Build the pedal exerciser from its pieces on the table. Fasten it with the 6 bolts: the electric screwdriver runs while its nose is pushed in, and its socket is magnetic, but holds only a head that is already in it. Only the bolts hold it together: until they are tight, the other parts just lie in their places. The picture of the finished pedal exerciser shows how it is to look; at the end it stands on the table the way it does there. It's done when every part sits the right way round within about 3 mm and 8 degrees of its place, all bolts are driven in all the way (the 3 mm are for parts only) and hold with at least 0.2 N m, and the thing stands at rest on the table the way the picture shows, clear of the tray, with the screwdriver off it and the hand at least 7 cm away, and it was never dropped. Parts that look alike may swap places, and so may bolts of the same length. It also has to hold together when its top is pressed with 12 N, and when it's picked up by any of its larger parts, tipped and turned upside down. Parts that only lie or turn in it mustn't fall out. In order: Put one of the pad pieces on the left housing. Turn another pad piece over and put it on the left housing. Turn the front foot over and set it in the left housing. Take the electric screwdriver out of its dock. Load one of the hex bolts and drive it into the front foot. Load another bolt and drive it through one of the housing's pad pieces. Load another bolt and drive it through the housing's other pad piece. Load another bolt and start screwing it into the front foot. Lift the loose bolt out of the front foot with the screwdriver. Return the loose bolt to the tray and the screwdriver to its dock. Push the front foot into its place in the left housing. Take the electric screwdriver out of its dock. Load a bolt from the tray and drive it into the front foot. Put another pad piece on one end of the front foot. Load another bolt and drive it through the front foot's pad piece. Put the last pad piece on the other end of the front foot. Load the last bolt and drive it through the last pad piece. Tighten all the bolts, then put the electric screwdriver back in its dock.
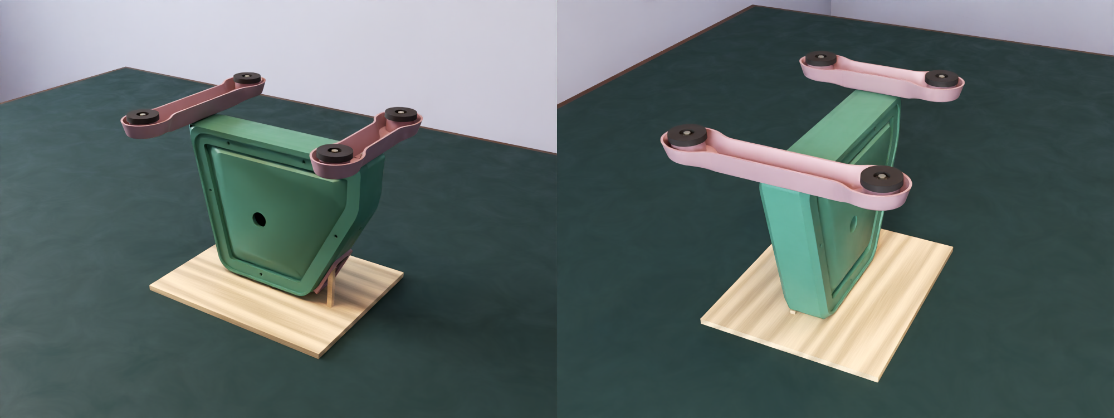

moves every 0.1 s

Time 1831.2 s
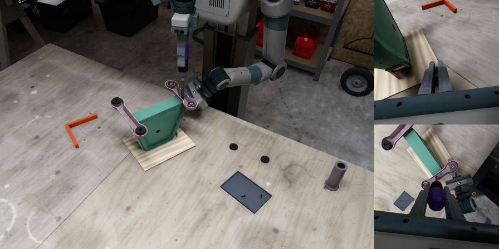C544 R498660492498600491519509598033e423581532 L481738507423559476471500596008e597719574

R500500501 L502498501
L501497498
L500496495
L500496494
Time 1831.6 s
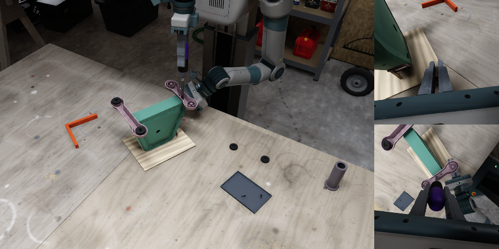C544 R498660492498600492519509598033e423581532 L481737506424561477471500596008e596720573

L501498493
L501500495
L501504496
L500507499
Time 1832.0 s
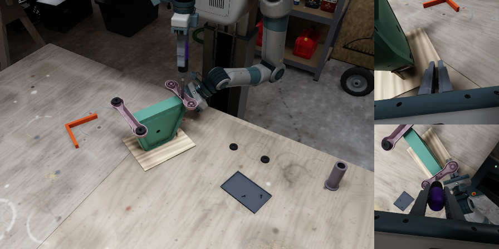C544 R498660492498600492519508598033e423581532 L481737504424561477471500596008e596720571

L500509500
L500509501
L501510501
L501511501
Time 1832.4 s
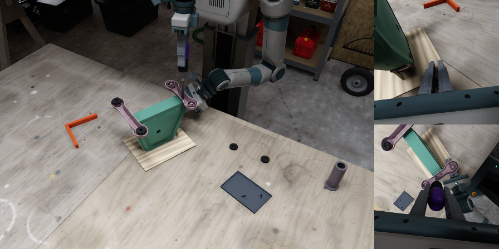C544 R498660492498600491519509598033e423581532 L481738504424560477471500596008e597720571

hold
hold
hold
hold
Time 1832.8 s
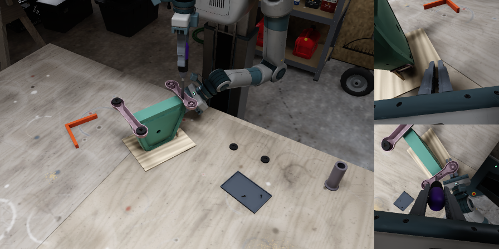C544 R498660492498600491519509598033e423581532 L481738504423559476471500596008e597719571

hold
hold
hold
hold
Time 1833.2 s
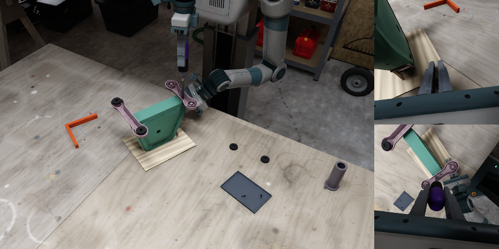C544 R498660492498600491519509598033e423581532 L481738504423559476471500596008e597719571

hold
hold
hold
hold
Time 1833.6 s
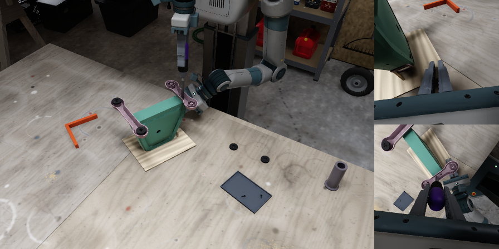C544 R498660492498600492519509598033e423581532 L481738504423559476471500596008e597720571

hold
hold
hold
hold
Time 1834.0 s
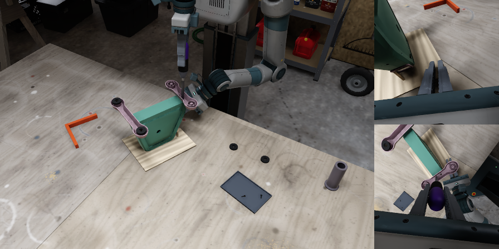C544 R498660492498600491519509598033e423581532 L481738504423559476471500596008e597720571

hold
hold
L501512501
L501514502
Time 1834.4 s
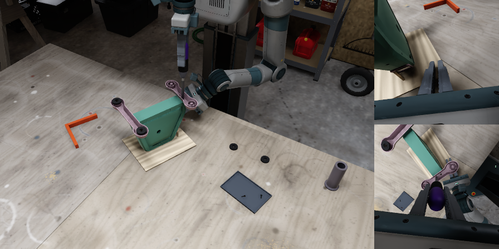C544 R498660492498600492519508598033e423581532 L481738504423559476471500596008e597720571

L501516502
L502519502
L502522502
L503524502
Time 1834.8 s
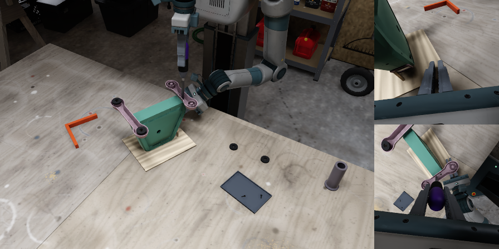C544 R498660492498600491519509598033e423581532 L481738504422558476471500596008e598719571

L503526502
hold
hold
hold
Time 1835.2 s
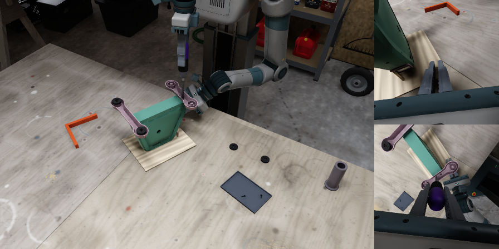C544 R498660493498600491519509598033e423581532 L481738504421556475471500596008e599719571

hold
hold
hold
hold
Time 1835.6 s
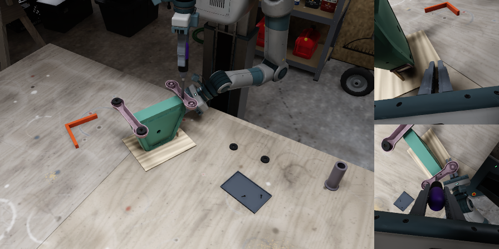C544 R498660493498600491519509598033e423581532 L481738504421556475471500596008e599719571

hold
hold
hold
hold
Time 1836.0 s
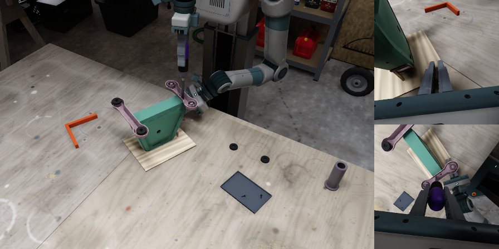C544 R498660493498600491519509598033e423581532 L481738504421556475471500596008e599719571

hold
hold
hold
hold
